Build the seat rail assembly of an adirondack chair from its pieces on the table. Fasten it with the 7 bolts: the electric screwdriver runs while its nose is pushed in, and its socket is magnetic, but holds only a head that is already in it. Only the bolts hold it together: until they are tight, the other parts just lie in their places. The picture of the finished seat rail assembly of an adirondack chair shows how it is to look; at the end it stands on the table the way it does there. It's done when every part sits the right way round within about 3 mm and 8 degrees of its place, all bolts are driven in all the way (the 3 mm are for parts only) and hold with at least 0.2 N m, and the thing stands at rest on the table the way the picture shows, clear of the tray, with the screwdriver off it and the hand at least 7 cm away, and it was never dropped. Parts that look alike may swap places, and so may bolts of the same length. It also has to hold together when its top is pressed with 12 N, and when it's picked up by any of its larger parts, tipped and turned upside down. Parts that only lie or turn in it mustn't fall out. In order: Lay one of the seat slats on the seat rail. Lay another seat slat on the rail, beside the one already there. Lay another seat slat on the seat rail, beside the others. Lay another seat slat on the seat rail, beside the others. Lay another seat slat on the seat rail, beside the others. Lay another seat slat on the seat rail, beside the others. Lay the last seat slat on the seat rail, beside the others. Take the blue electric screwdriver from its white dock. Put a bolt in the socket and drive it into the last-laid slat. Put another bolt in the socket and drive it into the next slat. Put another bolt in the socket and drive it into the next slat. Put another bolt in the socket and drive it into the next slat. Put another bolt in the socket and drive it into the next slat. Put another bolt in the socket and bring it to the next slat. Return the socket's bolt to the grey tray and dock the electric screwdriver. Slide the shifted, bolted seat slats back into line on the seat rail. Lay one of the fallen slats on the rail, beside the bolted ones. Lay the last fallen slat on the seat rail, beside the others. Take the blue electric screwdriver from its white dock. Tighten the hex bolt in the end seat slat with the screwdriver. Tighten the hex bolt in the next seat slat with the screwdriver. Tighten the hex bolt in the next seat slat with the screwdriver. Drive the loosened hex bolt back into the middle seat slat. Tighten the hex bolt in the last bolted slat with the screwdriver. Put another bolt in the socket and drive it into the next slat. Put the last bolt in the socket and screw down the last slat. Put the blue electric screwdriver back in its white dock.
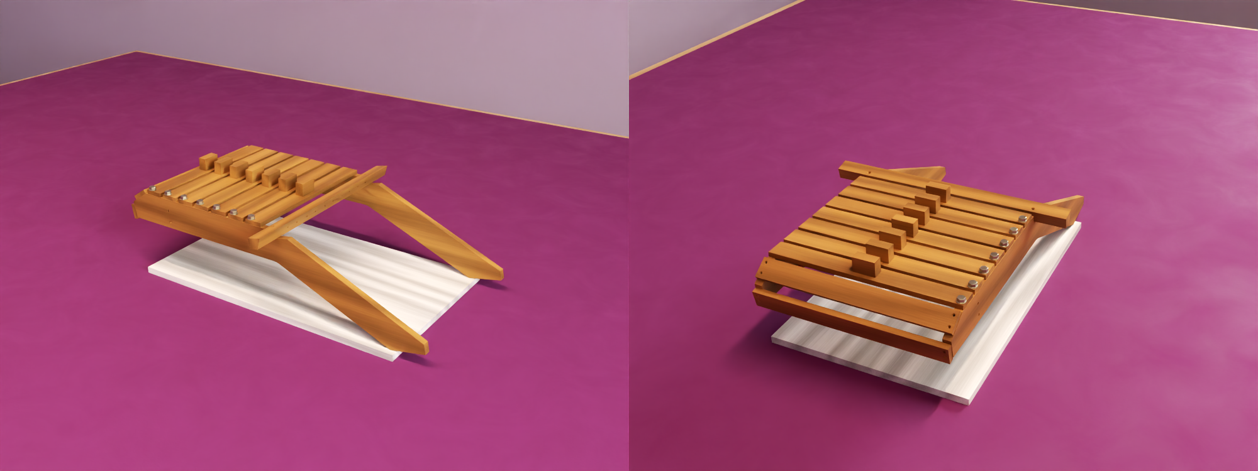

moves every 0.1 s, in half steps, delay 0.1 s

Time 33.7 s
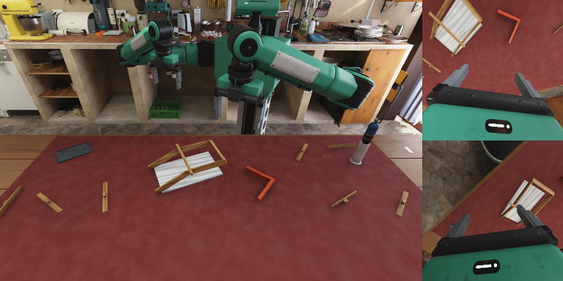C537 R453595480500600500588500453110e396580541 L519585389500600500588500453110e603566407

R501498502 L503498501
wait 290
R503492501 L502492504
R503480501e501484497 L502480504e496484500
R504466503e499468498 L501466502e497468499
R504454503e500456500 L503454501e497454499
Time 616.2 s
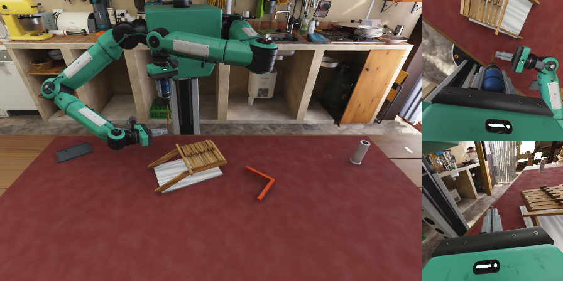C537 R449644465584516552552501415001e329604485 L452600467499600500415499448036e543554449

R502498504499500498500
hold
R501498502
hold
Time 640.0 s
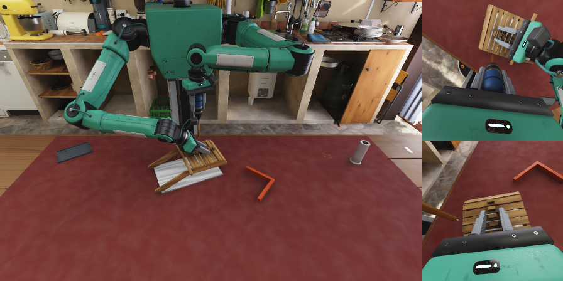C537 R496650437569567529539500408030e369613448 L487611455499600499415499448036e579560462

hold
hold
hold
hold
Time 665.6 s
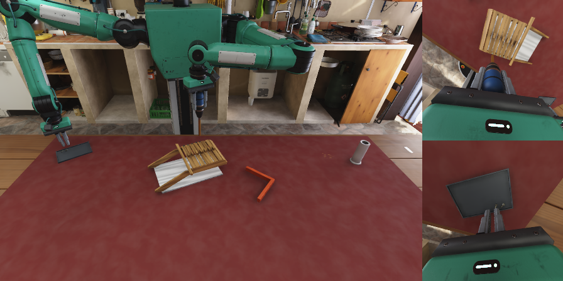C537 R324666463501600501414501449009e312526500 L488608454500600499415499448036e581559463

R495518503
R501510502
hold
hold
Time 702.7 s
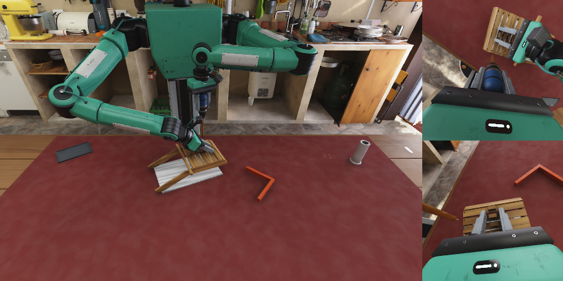C537 R500650440569567529539500408029e374588430 L491611457499600499415499448036e584561465

hold
hold
hold
hold
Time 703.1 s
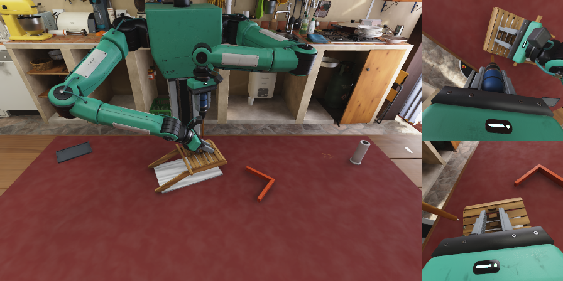C537 R500650440569566529539500408029e374588430 L491611457499600499415499448036e584561465

hold
hold
hold
hold
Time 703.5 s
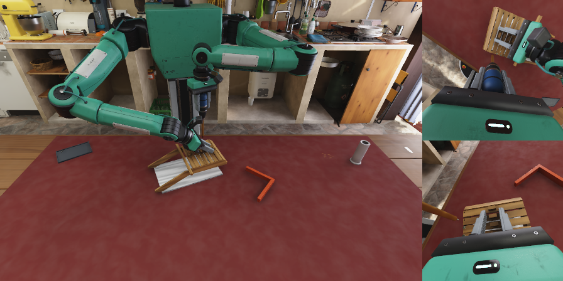C537 R500650440569566529539500408029e374588430 L491611457499600499415499448036e584561465

hold
hold
hold
hold
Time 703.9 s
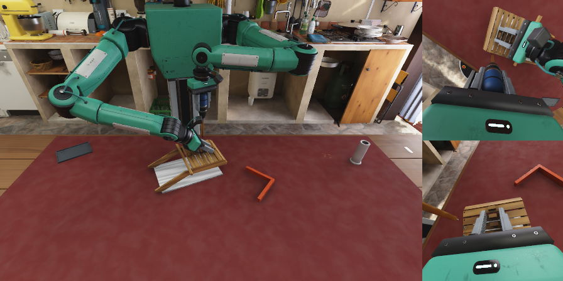C537 R500650440569566529539500408029e374588430 L491611457499600499415499448036e584561465

hold
hold
hold
hold
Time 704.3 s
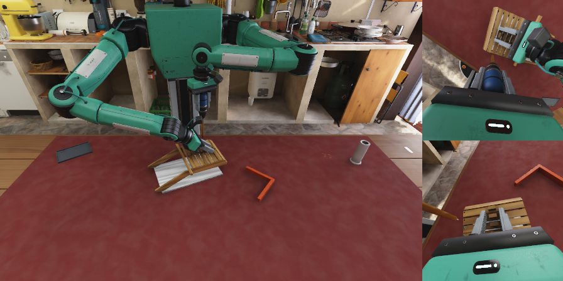C537 R500650440569566529539500408029e374588430 L491611457499600499415499448036e584561465

hold
hold
hold
hold
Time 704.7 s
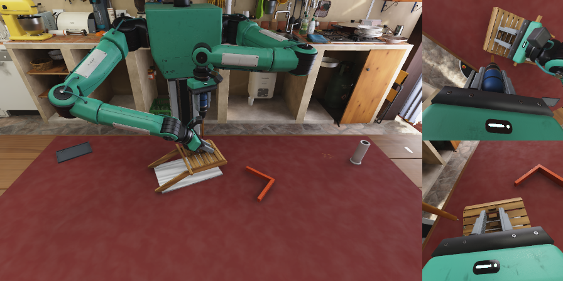C537 R500650440569566529539500408029e374588430 L491611457499600499415499448036e584561465

hold
hold
hold
hold
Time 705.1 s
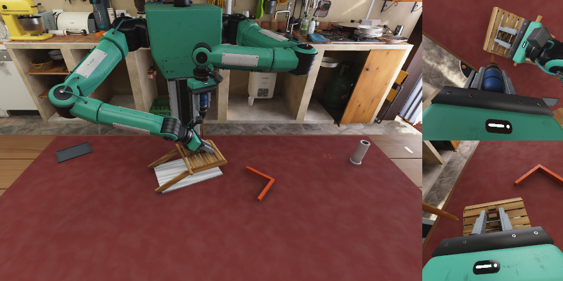C537 R500650440569566529539500408029e374588430 L491611457499600499415499448036e584561465

hold
hold
hold
hold
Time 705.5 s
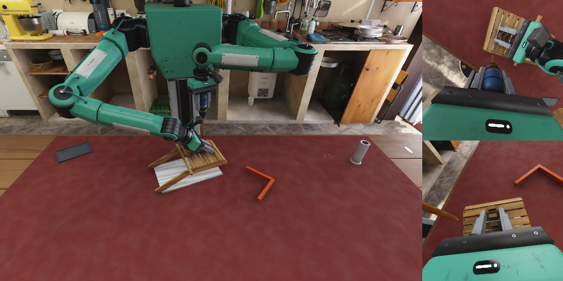C537 R500650440569566529539500408029e374588430 L491611457499600499415499448036e584561465

hold
R498506501
hold
hold
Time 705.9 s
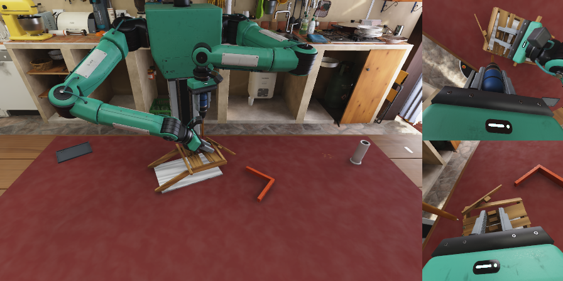C537 R500650439569566529539500408029e374589430 L491611457499600499415499448036e584561465

hold
hold
hold
hold
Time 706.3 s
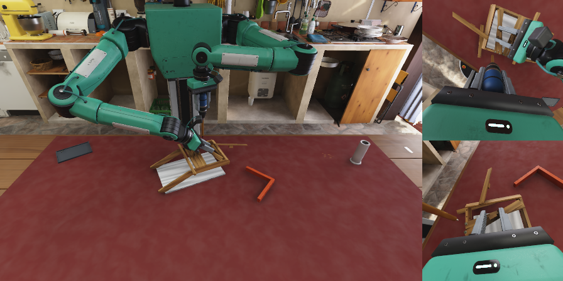C537 R501649439569566529539499408029e373588430 L491611457499600499415499448036e584561465

hold
hold
hold
hold
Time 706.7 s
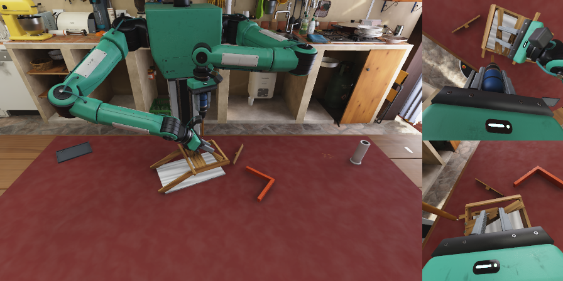C537 R501649439569566529539499408029e373588430 L491611457499600499415499448036e584561465

hold
hold
hold
hold
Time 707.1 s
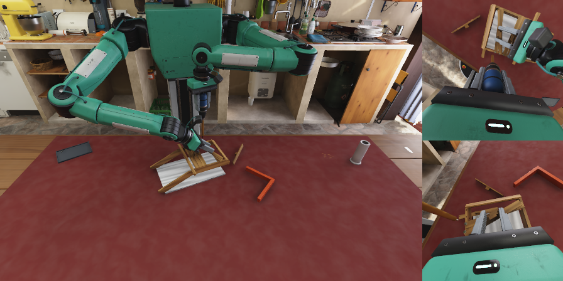C537 R501649439569566529539499408029e373588430 L491611457499600499415499448036e584561465

hold
hold
hold
hold
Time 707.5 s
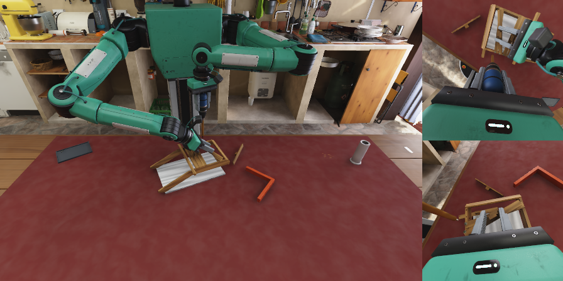C537 R501649439569566529539499408029e373588430 L491611457499600499415499448036e584561465

hold
hold
hold
hold
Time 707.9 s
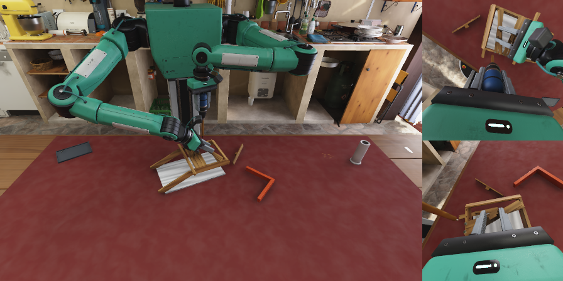C537 R501649439569566529539499408029e373588430 L491611457499600499415499448036e584561465

hold
hold
hold
hold
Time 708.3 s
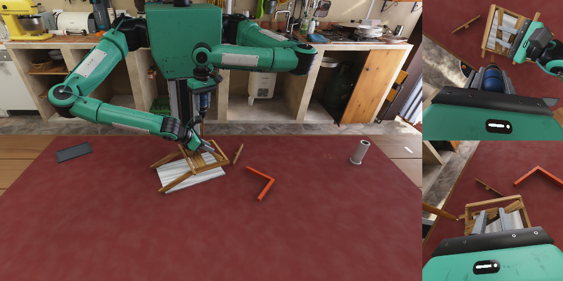C537 R501649439569566529539499408029e373588430 L491611457499600499415499448036e584561465

hold
hold
hold
hold
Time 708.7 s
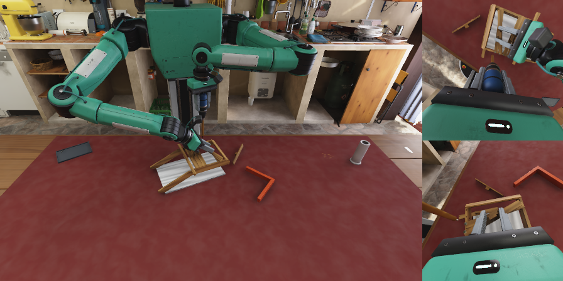C537 R501649439569566529539499408029e373588430 L491611457499600499415499448036e584561465

hold
hold
hold
hold
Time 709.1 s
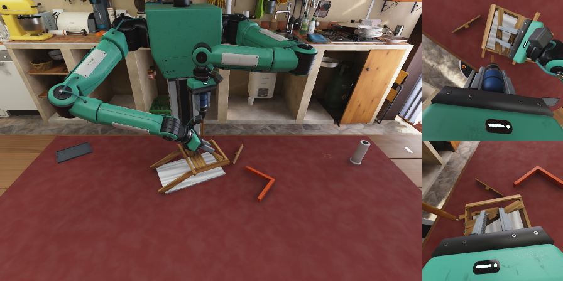C537 R501649439569566529539499408029e373588430 L491611457499600499415499448036e584561465

L503498501
L504502500
L505504497
L505506496
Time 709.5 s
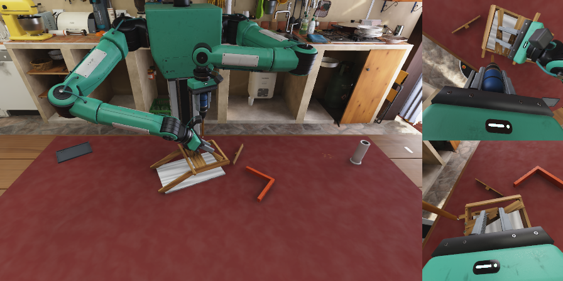C537 R501649439569566529539499408029e373588430 L492611457499600499415499448036e584562465

L503506496
L502508499
L502508499
L503506501
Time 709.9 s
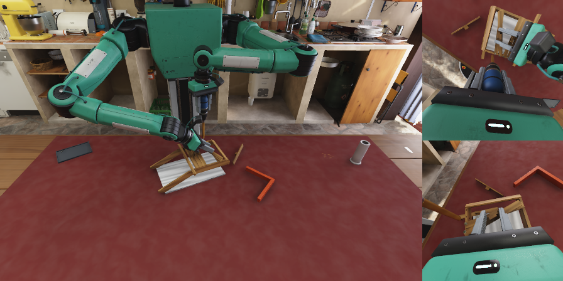C537 R501649439569566529539499408029e373588430 L492613456499600499415499448036e585563466

L503504501
hold
L501500502
L501500502
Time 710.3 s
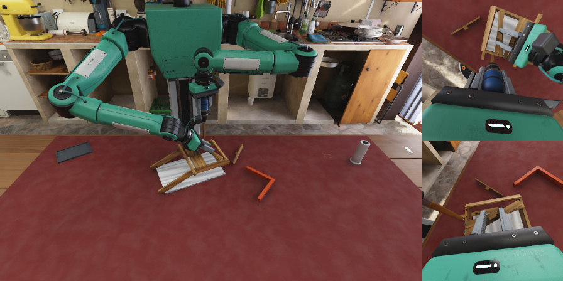C537 R501649439569566529539499408029e373588430 L493615456499600499415499448036e585563466

L503502501
hold
L500500500
L500502500
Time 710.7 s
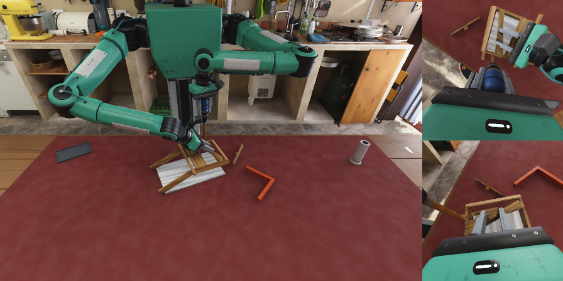C537 R501649439569566529539499408029e373588430 L493615456499600499415499448036e585564466

R501498502500500500500 L501498502
L501496502
hold
hold
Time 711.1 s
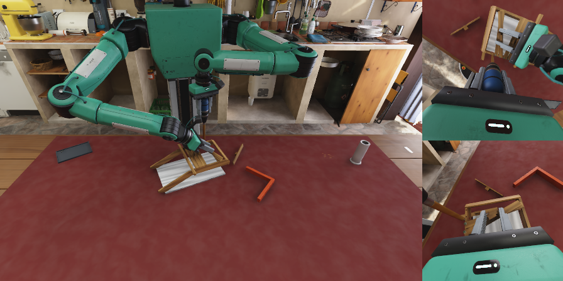C537 R501649439570566528539498408029e373588431 L493615456499600500415499448036e585564466

hold
hold
hold
hold
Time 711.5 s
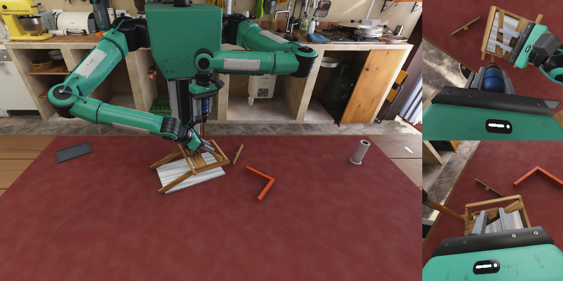C537 R501649439570566529539499408029e373588431 L493615456499600499415499448036e585564466

hold
L499498503
hold
hold
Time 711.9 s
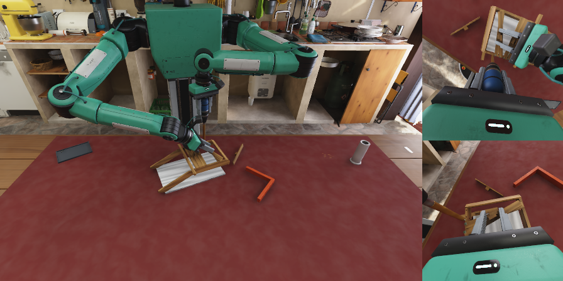C537 R501649439570566529539499408029e373588430 L493615456499600499415499448036e585564466

hold
hold
hold
hold
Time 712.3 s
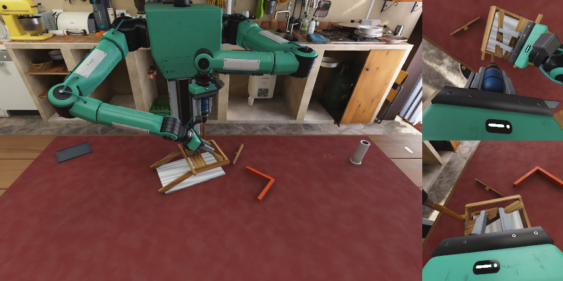C537 R501649439570566529539499408029e373588431 L493615456500600499415499448036e585564466

hold
hold
hold
hold
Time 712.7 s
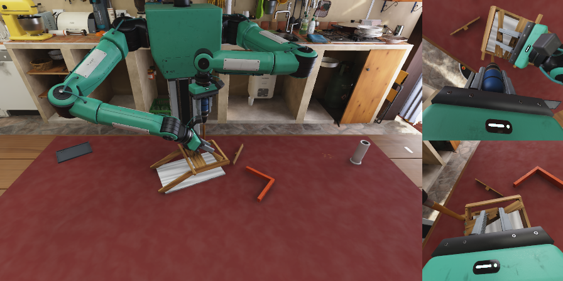C537 R501649439570566529539499408029e373588431 L493615456500600499415499448036e585564466

hold
hold
hold
hold
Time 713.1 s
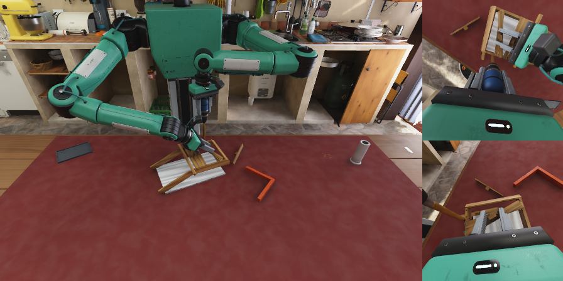C537 R501649439570566529539499408029e373588431 L493615456500600499415499448036e585564466

hold
hold
hold
hold
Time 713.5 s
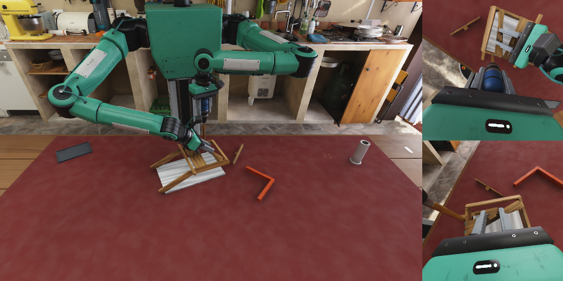C537 R501649439570566529539499408029e373588431 L493615456500600499415499448036e585564466

hold
hold
hold
hold
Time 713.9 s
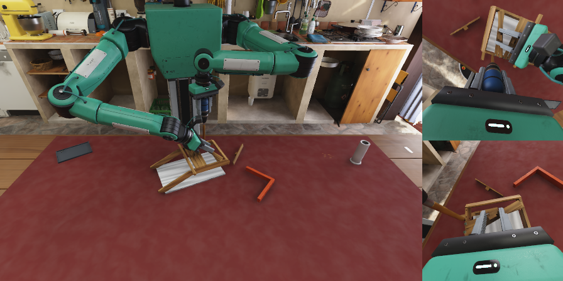C537 R501649439570566529539499408029e373588431 L493615456500600499415499448036e585564466

hold
hold
hold
hold
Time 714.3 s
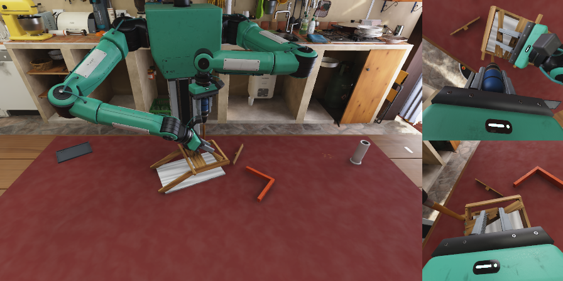C537 R501649439570566529539499408029e373588431 L493615456500600499415499448036e585564466

hold
hold
hold
hold
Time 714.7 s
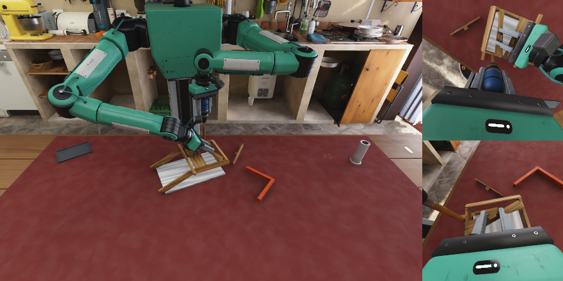C537 R501649439570566529539499408029e373588431 L493615456500600499415499448036e585564466

hold
hold
hold
hold
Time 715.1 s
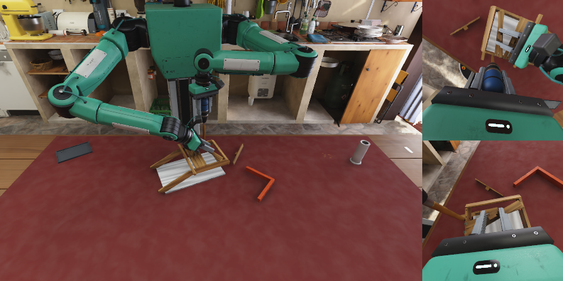C537 R501649439570566529539499408029e373588431 L493615456500600499415499448036e585564466

hold
hold
hold
hold
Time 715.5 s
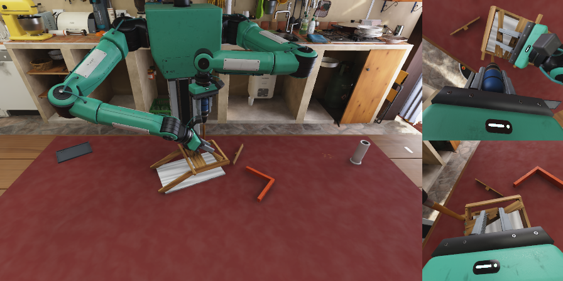C537 R501649439570566529539499408029e373588431 L493615456500600499415499448036e585564466

hold
hold
hold
hold
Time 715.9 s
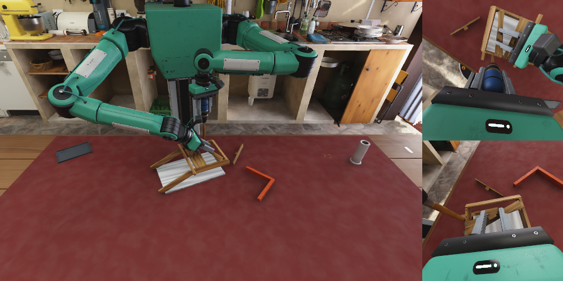C537 R501649439570566529539499408029e373588431 L493615456500600499415499448036e585564466

hold
hold
hold
hold
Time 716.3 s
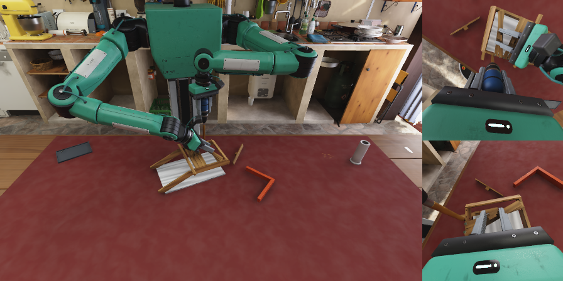C537 R501649439570566529539499408029e373588431 L493615456500600499415499448036e585564466

hold
hold
hold
hold
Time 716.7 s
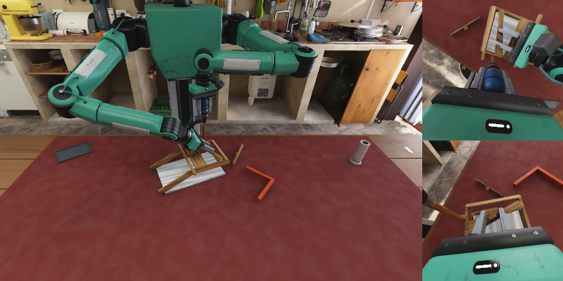C537 R501649439570566529539499408029e373588431 L493615456500600499415499448036e585564466

hold
hold
hold
hold
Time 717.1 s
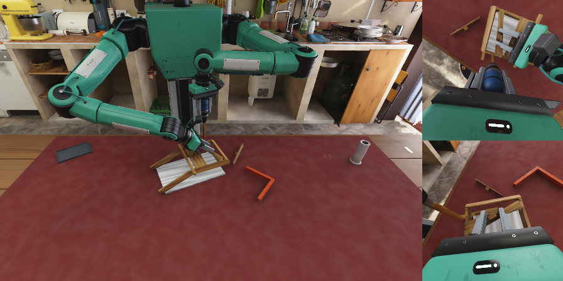C537 R501649439570566529539499408029e373588431 L493615456500600499415499448036e585564466

hold
hold
hold
hold
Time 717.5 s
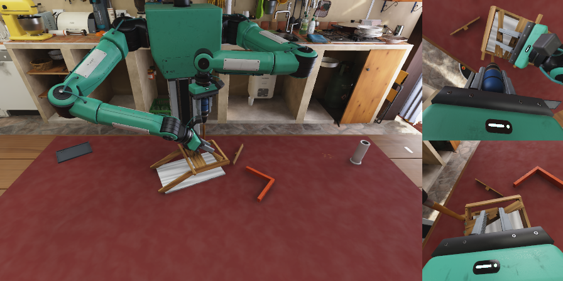C537 R501649439570566529539499408029e373588431 L493615456500600499415499448036e585564466

hold
hold
hold
hold
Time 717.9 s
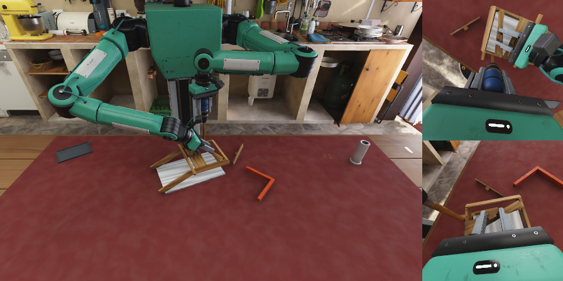C537 R501649439570566529539499408029e373588431 L493615456499600499415499448036e585564466

hold
hold
hold
hold
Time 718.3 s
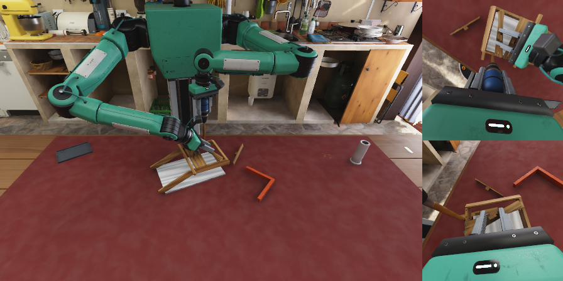C537 R501649439570566529539499408029e373588431 L493615456499600499415499448036e585564466

hold
hold
hold
hold
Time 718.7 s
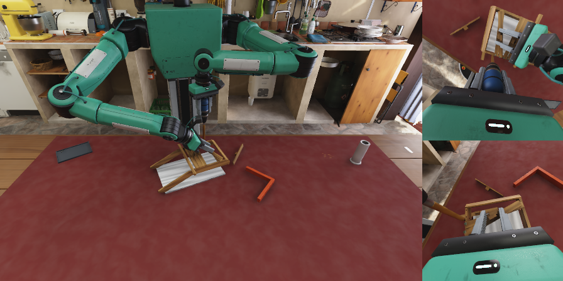C537 R501649439570566529539499408029e373588431 L493615456500600499415499448036e585564466

hold
hold
hold
hold
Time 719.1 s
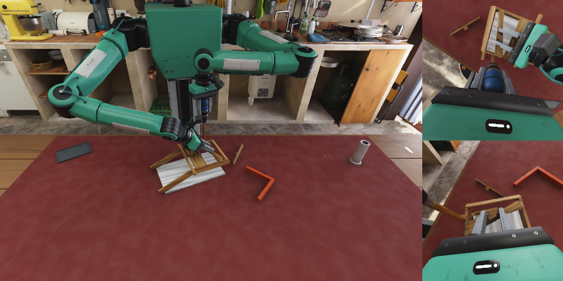C537 R501649439570566529539499408029e373588431 L493615456500600499415499448036e585564466

hold
hold
hold
hold
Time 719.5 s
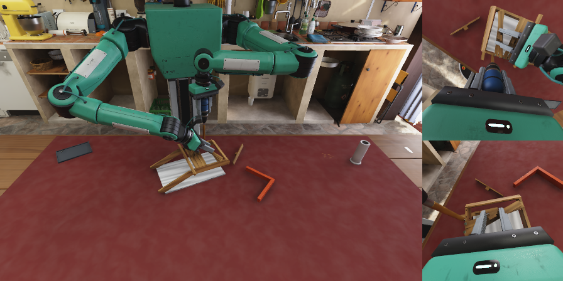C537 R501649439570566529539499408029e373588431 L493615456500600499415499448036e585564466

hold
hold
hold
hold
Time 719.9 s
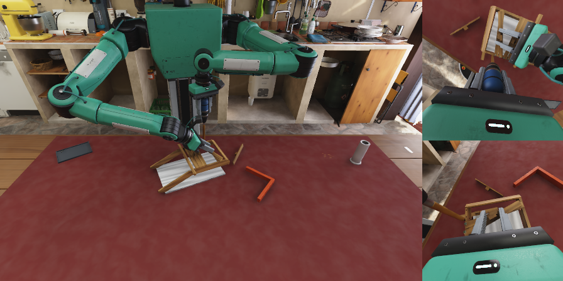C537 R501649439570566529539499408029e373588431 L493615456500600499415499448036e585564466

hold
hold
hold
hold
